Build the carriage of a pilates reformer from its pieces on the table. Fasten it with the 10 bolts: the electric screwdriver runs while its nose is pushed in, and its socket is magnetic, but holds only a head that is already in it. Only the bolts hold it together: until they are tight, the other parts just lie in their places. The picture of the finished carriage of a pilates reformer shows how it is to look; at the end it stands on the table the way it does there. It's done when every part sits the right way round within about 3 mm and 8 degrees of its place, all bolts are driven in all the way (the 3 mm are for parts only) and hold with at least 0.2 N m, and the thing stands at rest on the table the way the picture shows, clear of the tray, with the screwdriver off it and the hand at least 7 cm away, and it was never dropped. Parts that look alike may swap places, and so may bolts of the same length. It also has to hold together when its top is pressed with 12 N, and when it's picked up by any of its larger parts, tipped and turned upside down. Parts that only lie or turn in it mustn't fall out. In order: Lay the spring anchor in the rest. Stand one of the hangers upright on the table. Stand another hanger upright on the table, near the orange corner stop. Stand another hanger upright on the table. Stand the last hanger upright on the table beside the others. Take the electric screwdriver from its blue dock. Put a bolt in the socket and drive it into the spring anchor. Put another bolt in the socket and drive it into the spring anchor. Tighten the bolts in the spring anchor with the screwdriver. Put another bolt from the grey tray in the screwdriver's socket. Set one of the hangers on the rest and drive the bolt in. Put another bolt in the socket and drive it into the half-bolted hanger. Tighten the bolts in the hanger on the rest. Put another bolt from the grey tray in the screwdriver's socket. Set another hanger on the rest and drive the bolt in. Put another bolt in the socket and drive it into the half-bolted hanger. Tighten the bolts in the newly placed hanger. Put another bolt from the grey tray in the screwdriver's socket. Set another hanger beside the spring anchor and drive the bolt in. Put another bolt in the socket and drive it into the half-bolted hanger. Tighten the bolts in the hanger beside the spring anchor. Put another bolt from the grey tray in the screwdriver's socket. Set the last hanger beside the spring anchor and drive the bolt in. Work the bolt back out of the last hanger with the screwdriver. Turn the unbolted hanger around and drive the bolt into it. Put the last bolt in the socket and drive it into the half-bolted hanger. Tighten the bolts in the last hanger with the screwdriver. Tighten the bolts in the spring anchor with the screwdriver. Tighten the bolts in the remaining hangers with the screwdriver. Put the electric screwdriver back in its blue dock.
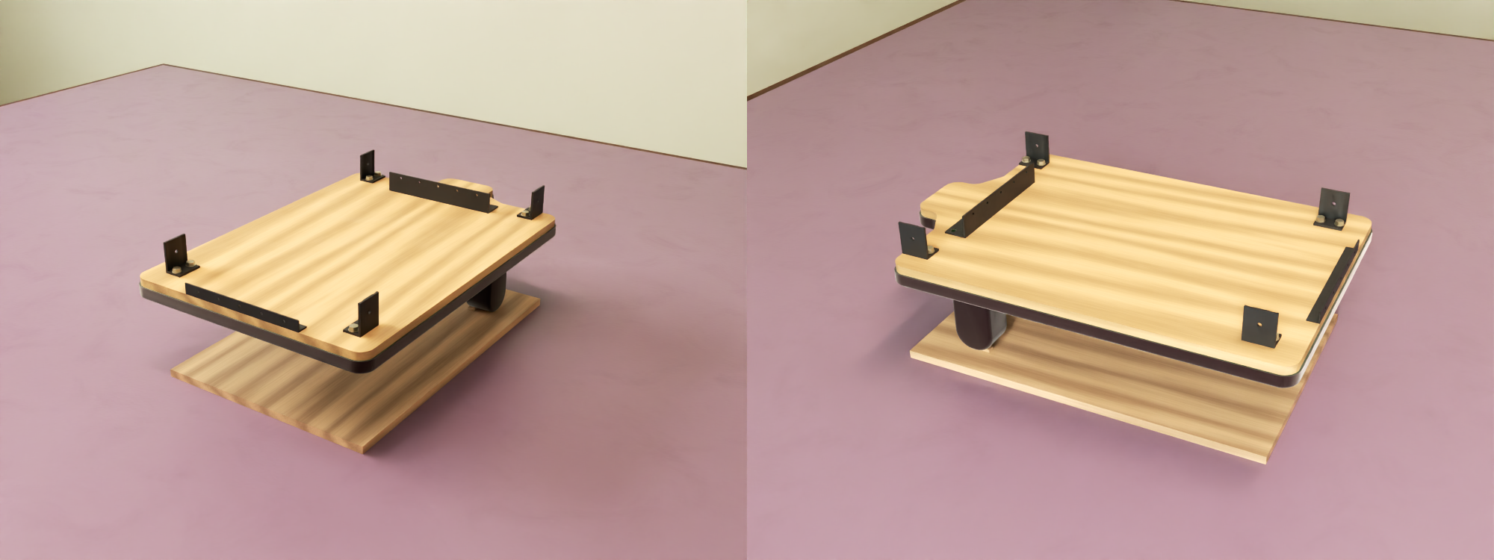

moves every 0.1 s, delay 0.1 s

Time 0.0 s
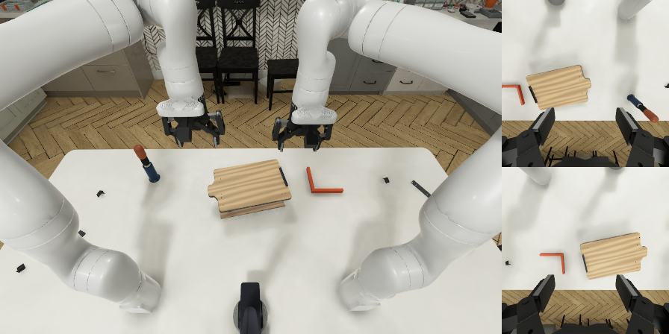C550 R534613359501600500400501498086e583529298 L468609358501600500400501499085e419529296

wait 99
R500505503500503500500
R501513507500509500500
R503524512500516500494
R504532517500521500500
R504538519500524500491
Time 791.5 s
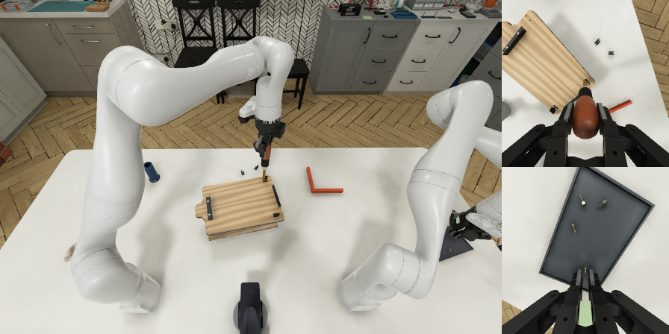C550 R690700335501600500432501573008e629583367 L514641383500600499549501587034e461547327

hold
hold
hold
hold
hold
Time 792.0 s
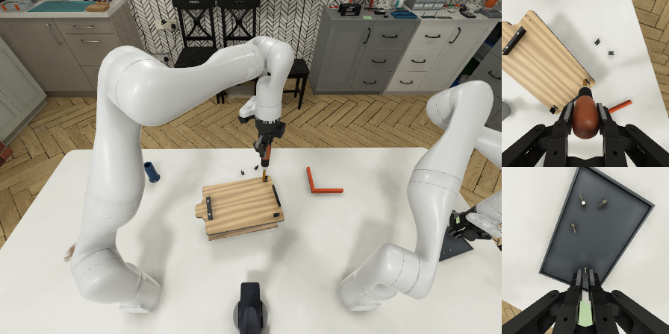C550 R690700335501600500432501573008e629583367 L514641383500600499549501587034e461547327

hold
hold
hold
hold
hold
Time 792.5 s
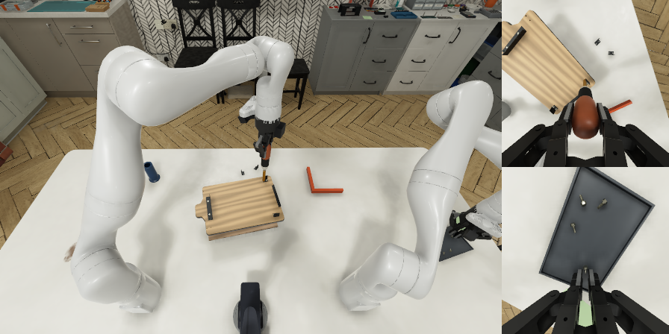C550 R690700335501600500432501573008e629583367 L514641383500600499549501587034e461547327

hold
hold
hold
hold
hold
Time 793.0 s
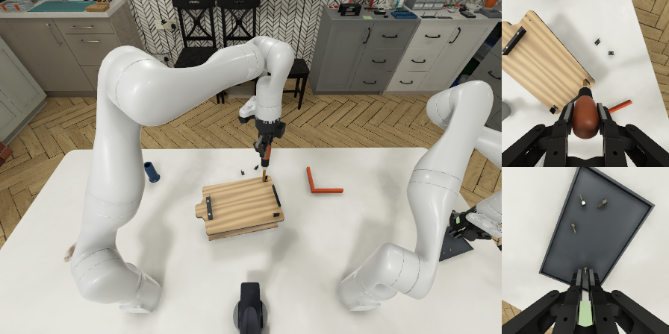C550 R690700335501600500432501573008e629583367 L514641383500600499549501587034e461547327

hold
hold
hold
L500503500
L500508499
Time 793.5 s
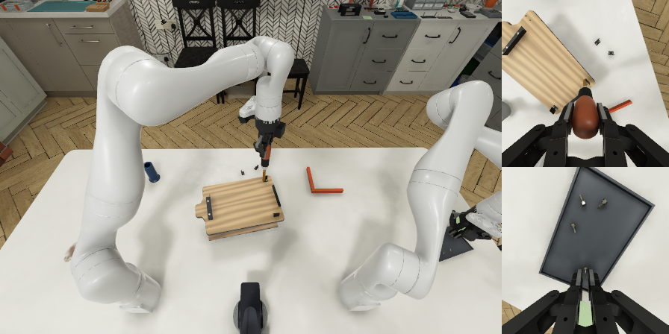C550 R690700335501600500432501573008e629583367 L514641383500600499549500587034e461547327

L500510499
L500508499
L500507499
hold
L500503499
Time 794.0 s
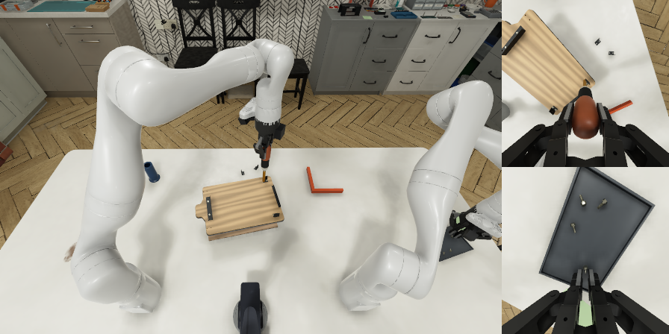C550 R690700335501600500432501573008e629583367 L514643382500600500548500587034e461547327

L500497499
L500496500
L500496500
hold
hold
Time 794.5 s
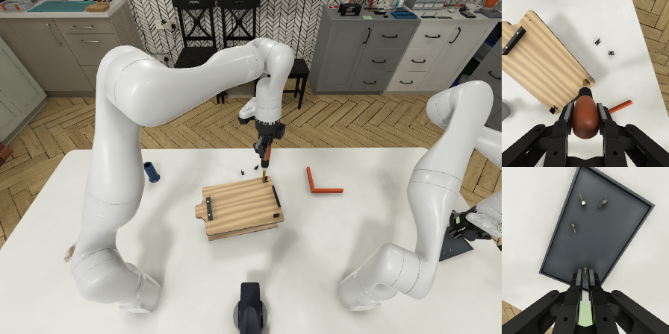C550 R690700335501600500432501573008e629583367 L514642382500600500549500587034e461547327

hold
hold
hold
hold
hold
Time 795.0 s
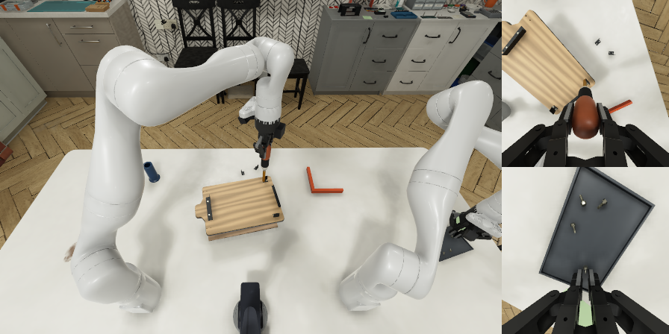C550 R690700335501600500432501573008e629583367 L514642382500600500549500587034e461546327

hold
hold
hold
hold
hold
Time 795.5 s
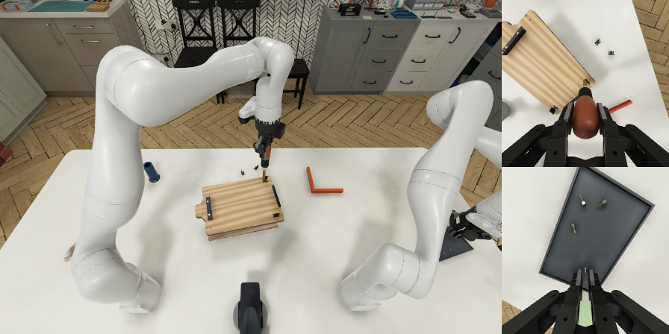C550 R690700335501600500432501573008e629583367 L514642382500600500549500587034e461546326

hold
L500499500501500500500
hold
hold
hold
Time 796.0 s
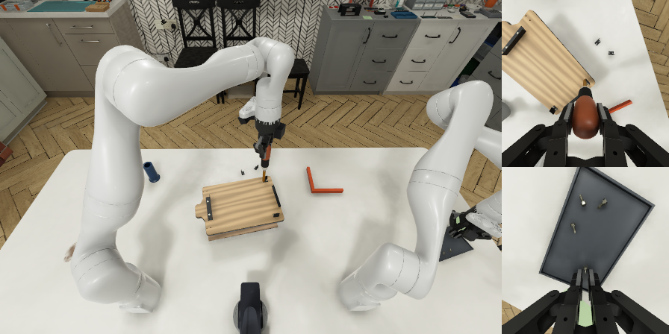C550 R690700335501600500432501573008e629583367 L514642382500600500549500587034e461546326

hold
hold
hold
hold
hold
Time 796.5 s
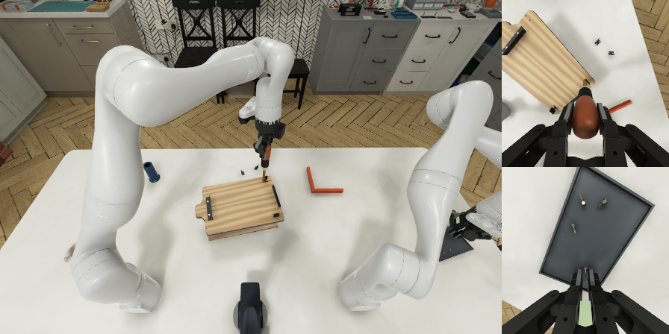C550 R690700335501600500432501573008e629583367 L514642382500600500549500587034e461546326

hold
hold
hold
hold
hold
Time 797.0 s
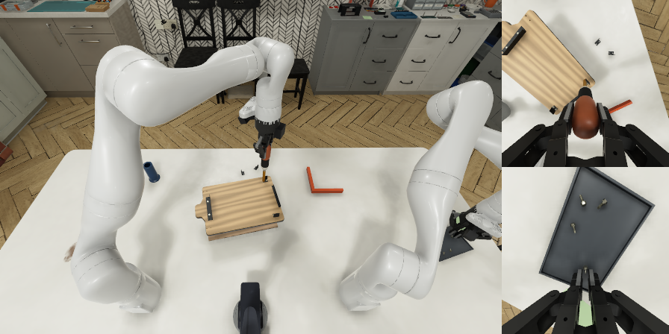C550 R690700335501600500432501573008e629583367 L514642382500600500549500587034e461546326

hold
hold
hold
hold
hold
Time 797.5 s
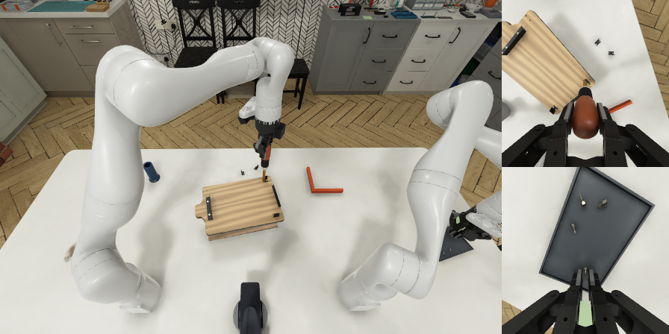C550 R690700335501600500432501573008e629583367 L514642382500600500549500587034e461546326

hold
hold
hold
hold
hold
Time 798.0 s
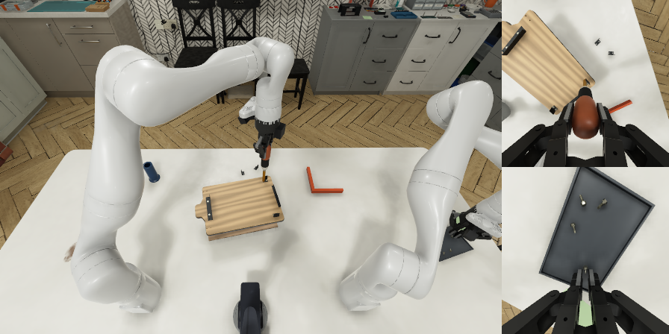C550 R690700335501600500432501573008e629583367 L514642382500600500549500587034e461546326

hold
hold
hold
hold
hold
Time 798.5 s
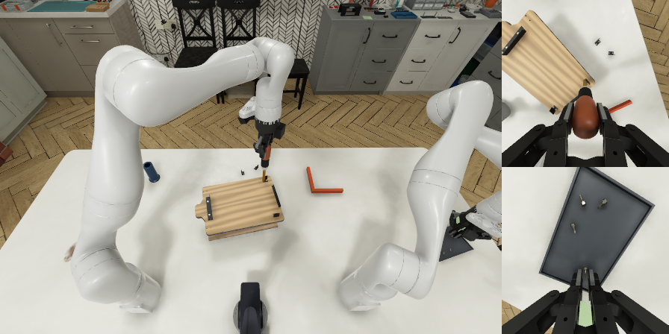C550 R690700335501600500432501573008e629583367 L514642382500600500549500587034e461546326

hold
hold
hold
hold
hold
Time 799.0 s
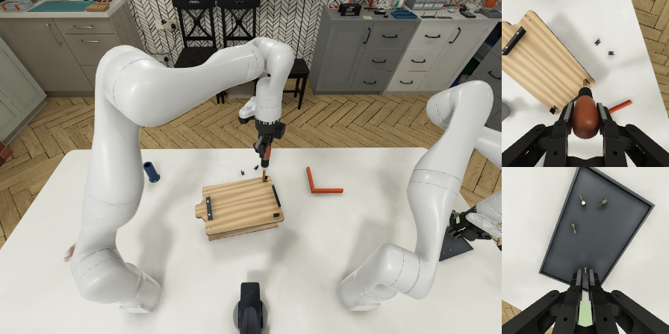C550 R690700335501600500432501573008e629583367 L514642382500600500549500587034e461546326

hold
hold
hold
hold
hold
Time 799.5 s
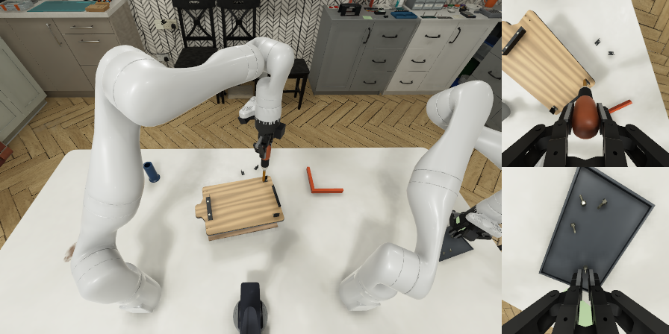C550 R690700335501600500432501573008e629583367 L514642382500600500549500587034e461546326

hold
hold
L500502500
L500506500
L499509500
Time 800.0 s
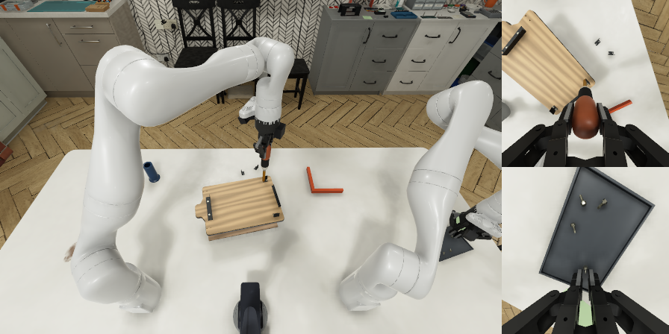C550 R690700335501600500432501573008e629583367 L514642382500600500549500587034e461546326

hold
L499504500
L500500500
L500498500
L500497500
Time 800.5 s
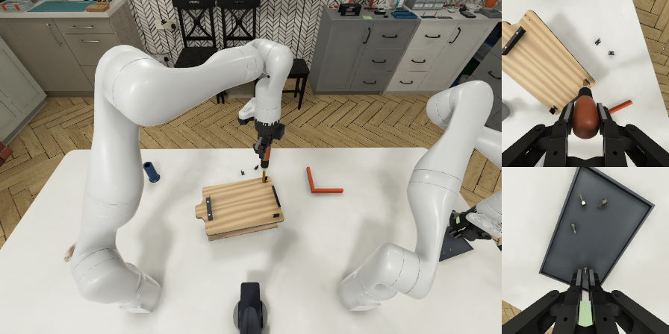C550 R690700335501600500432501573008e629583367 L514642382500600500549500587034e461546326

hold
hold
hold
hold
hold
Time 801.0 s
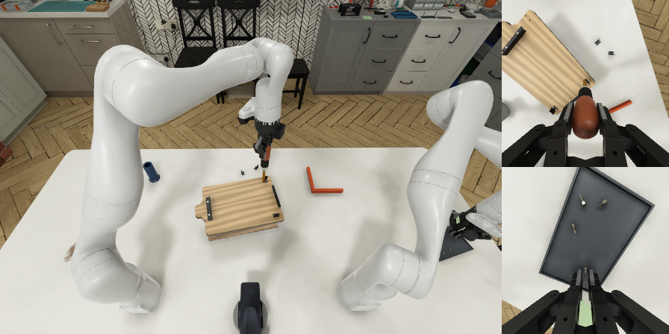C550 R690700335501600500432501573008e629583367 L514642382500600500549500587034e461546326

hold
hold
hold
hold
hold
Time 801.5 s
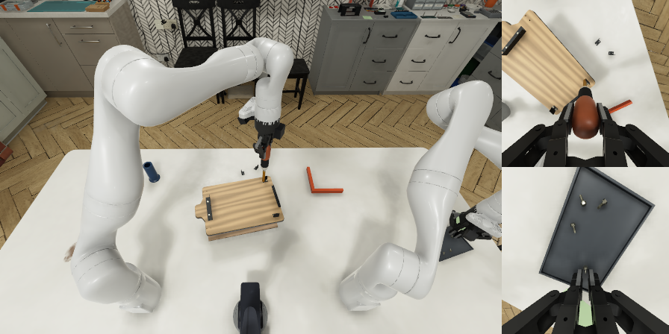C550 R690700335501600500432501573008e629583367 L514642382500600500549500587034e461546326

hold
hold
hold
hold
hold
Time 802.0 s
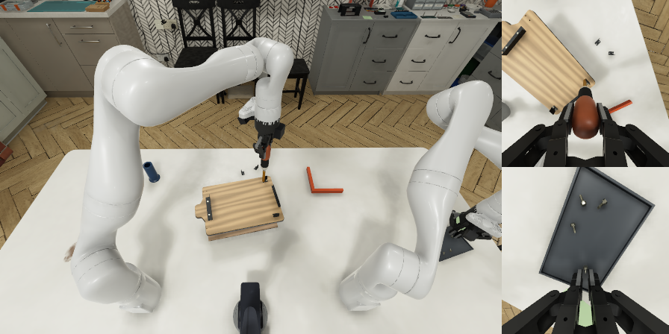C550 R690700335501600500432501573008e629583367 L514642382500600500549500587034e461546326

hold
hold
hold
hold
hold
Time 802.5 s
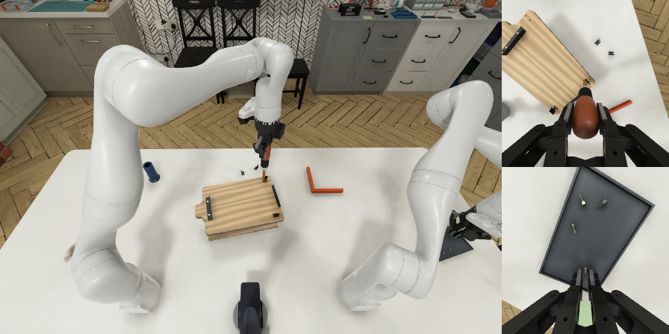C550 R690700335501600500432501573008e629583367 L514642382500600500549500587034e461546326

hold
hold
hold
hold
hold
hold
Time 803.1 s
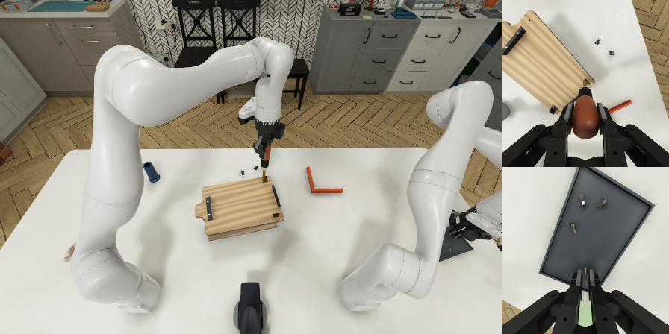C550 R690700335501600500432501573008e629583367 L514642382500600500549500587034e461546326

hold
hold
hold
hold
hold
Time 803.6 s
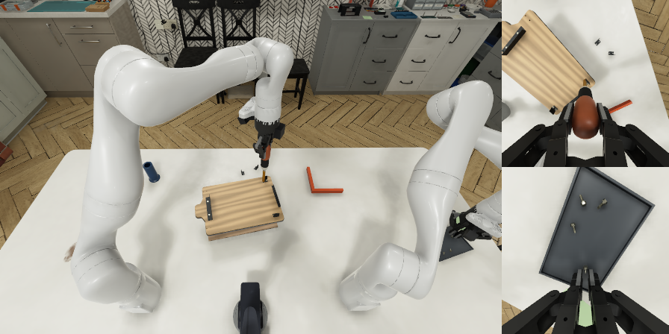C550 R690700335501600500432501573008e629583367 L514642382500600500549500587034e461546326

hold
hold
hold
hold
hold
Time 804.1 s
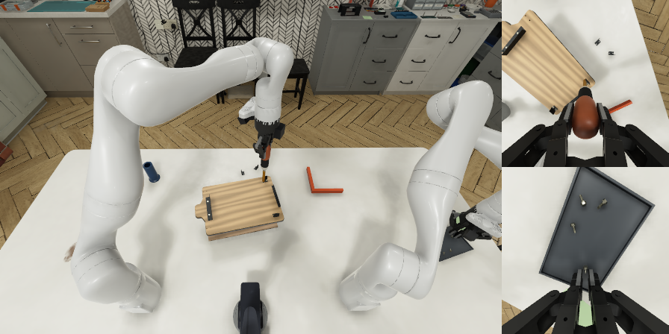C550 R690700335501600500432501573008e629583367 L514642382500600500549500587034e461546326

hold
hold
hold
hold
hold
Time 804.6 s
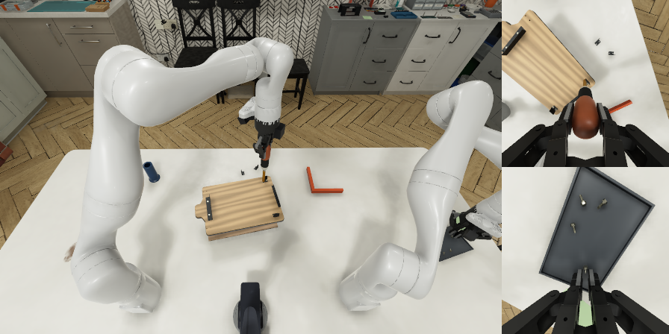C550 R690700335501600500432501573008e629583367 L514642382500600500549500587034e461546326

hold
hold
hold
hold
hold
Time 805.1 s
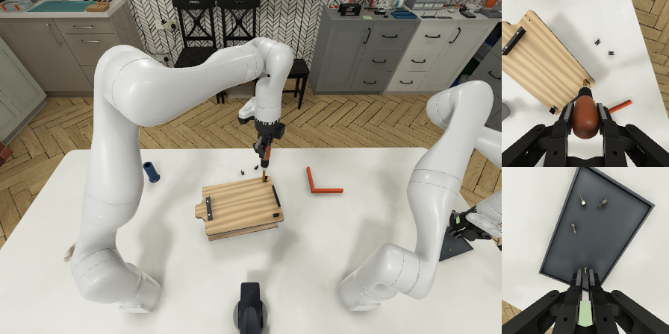C550 R690700335501600500432501573008e629583367 L514642382500600500549500587034e461546326

hold
hold
hold
hold
hold
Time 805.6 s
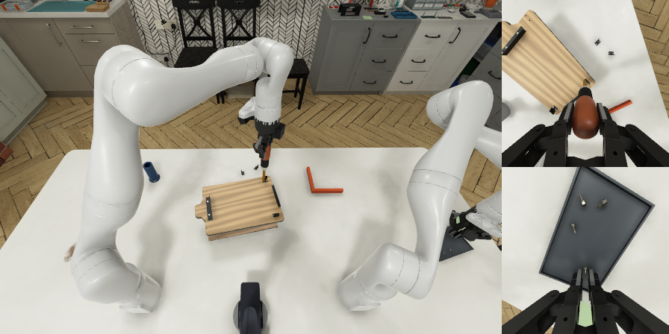C550 R690700335501600500432501573008e629583367 L514642382500600500549500587034e461546326

hold
hold
hold
hold
hold
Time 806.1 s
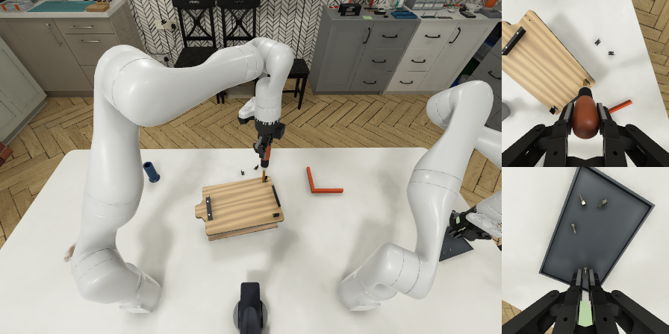C550 R690700335501600500432501573008e629583367 L514642382500600500549500587034e461546326

hold
hold
hold
hold
hold
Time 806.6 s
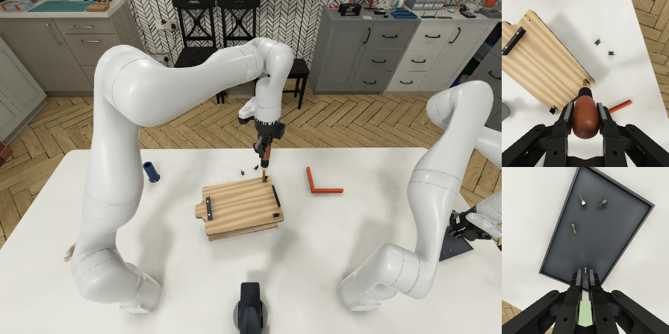C550 R690700335501600500432501573008e629583367 L514642382500600500549500587034e461546326

hold
hold
hold
hold
hold
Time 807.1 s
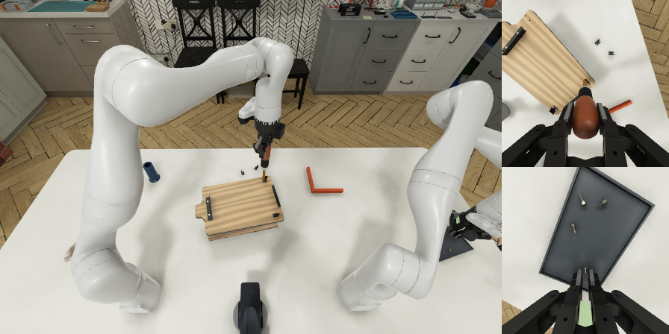C550 R690700335501600500432501573008e629583367 L514642382500600500549500587034e461546326

hold
hold
hold
hold
hold
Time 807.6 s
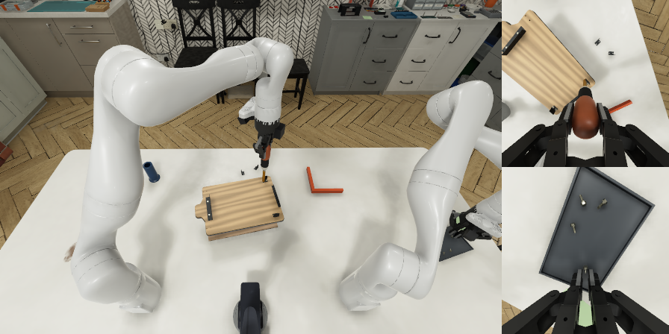C550 R690700335501600500432501573008e629583367 L514642382500600500549500587034e461546326

hold
hold
hold
hold
hold
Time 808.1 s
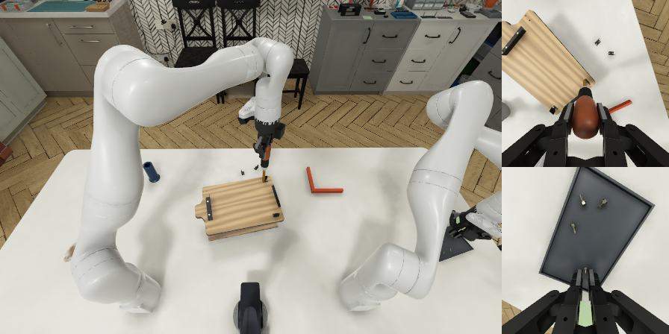C550 R690700335501600500432501573008e629583367 L514642382500600500549500587034e461546326

hold
hold
hold
hold
hold
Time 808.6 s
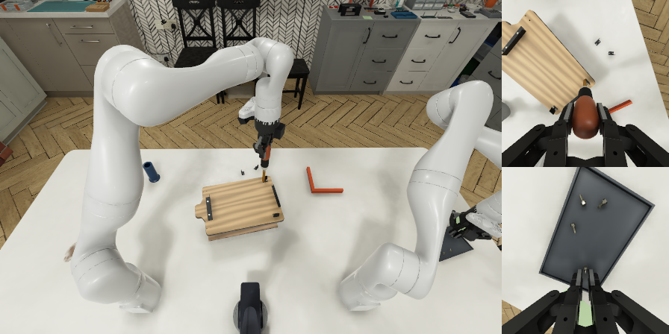C550 R690700335501600500432501573008e629583367 L514642382500600500549500587034e461546326

hold
hold
L500501500
L500506500
L500509500
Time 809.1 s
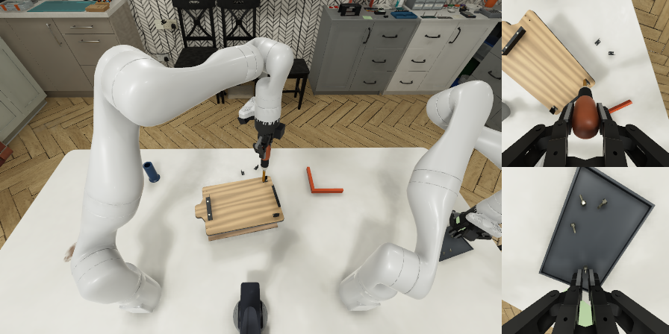C550 R690700335501600500432501573008e629583367 L514642382500600500548500587034e461546326

hold
hold
L500501500
L500497501
L500497500
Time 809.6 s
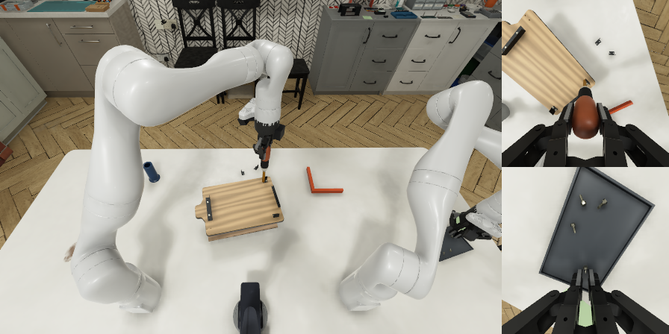C550 R690700335501600500432501573008e629583367 L513643382500600500549500587034e461546326

hold
L501497500
hold
hold
L500499501
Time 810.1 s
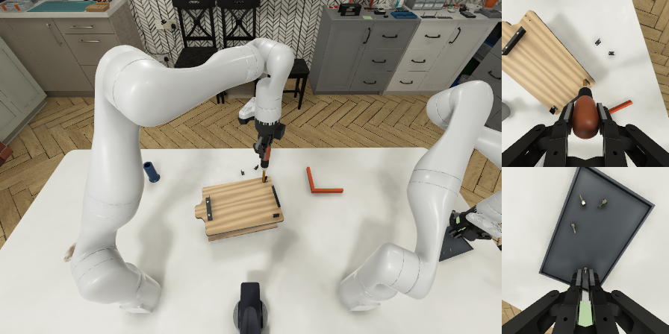C550 R690700335501600500432501573008e629583367 L514642382500600500548500587034e461546326

hold
hold
hold
hold
hold
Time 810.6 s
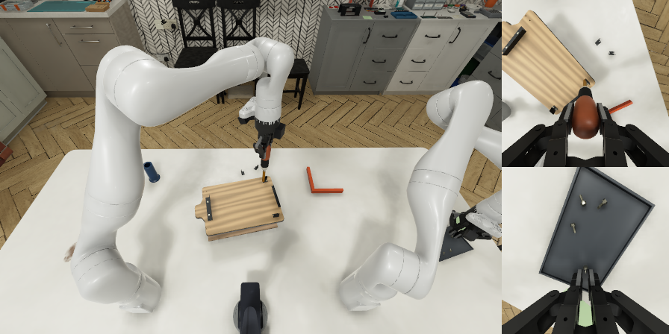C550 R690700335501600500432501573008e629583367 L514642382500600500549500587034e461546326

hold
hold
hold
hold
hold
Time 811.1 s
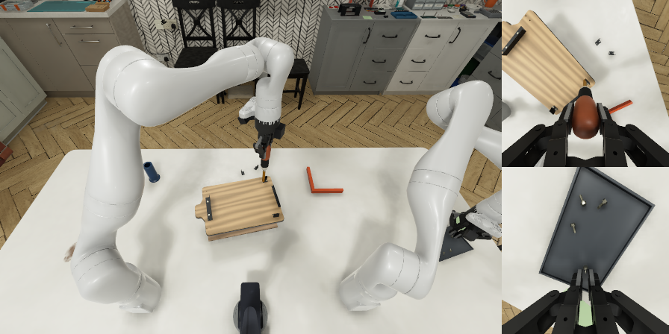C550 R690700335501600500432501573008e629583367 L514642382500600500549500587034e461546326

hold
hold
hold
hold
hold
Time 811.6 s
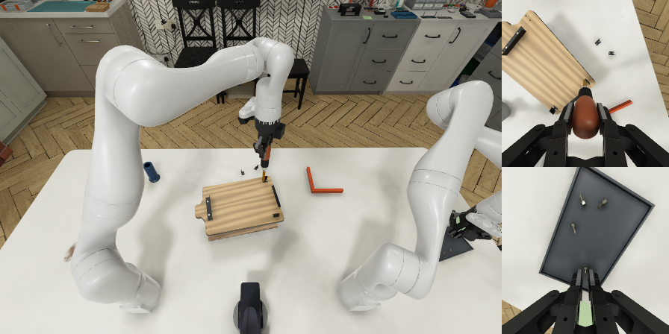C550 R690700335501600500432501573008e629583367 L514642382500600500549500587034e461546326

hold
hold
hold
L500500500
L500503500
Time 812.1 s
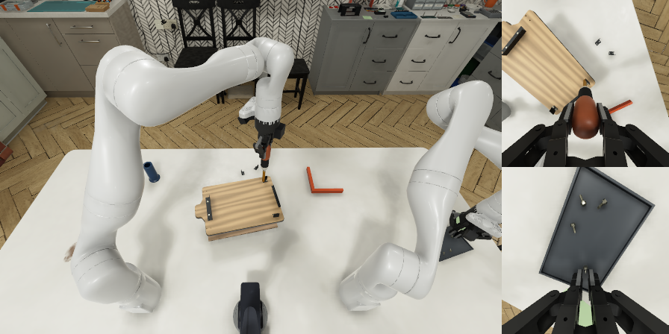C550 R690700335501600500432501573008e629583367 L514642382500600500549500587034e461546326

L500508500
L500509500
hold
L500503500
L500499499
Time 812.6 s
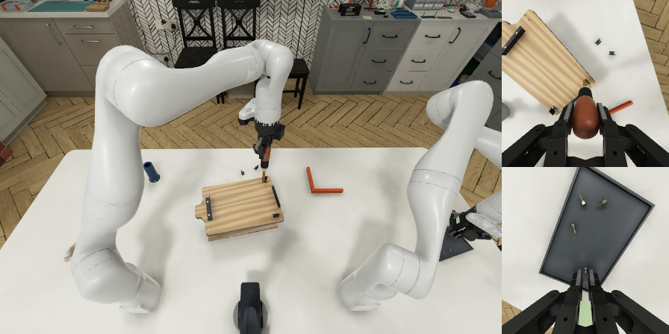C550 R690700335501600500432501573008e629583367 L513643382500600500548500587034e461546326

L500497499
L501497500
hold
hold
hold
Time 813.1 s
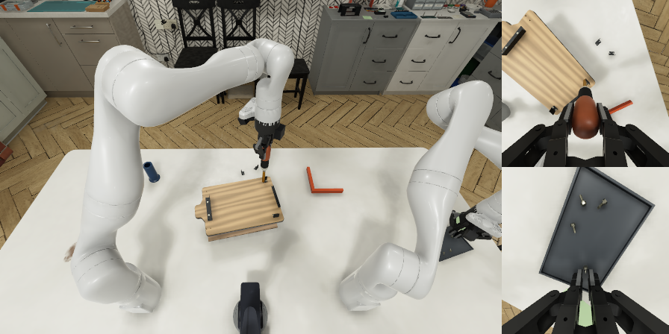C550 R690700335501600500432501573008e629583367 L514642382500600500549500587034e461546326

hold
hold
hold
hold
hold
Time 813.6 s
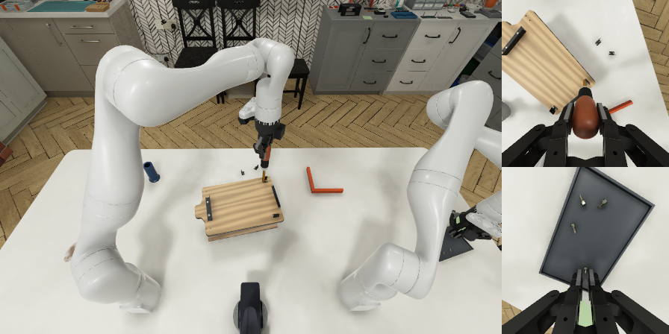C550 R690700335501600500432501573008e629583367 L514642382500600500549500587034e461546326

hold
hold
hold
hold
hold
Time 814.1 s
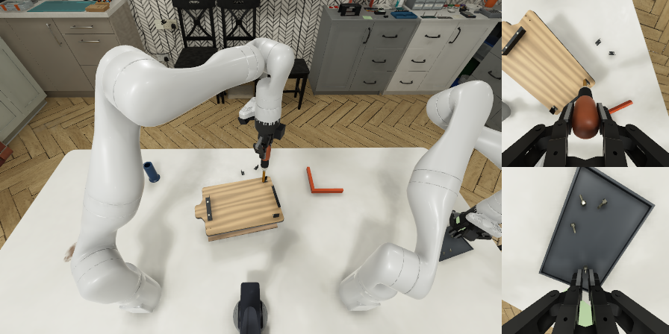C550 R690700335501600500432501573008e629583367 L514642382500600500549500587034e461546326

hold
hold
hold
hold
hold
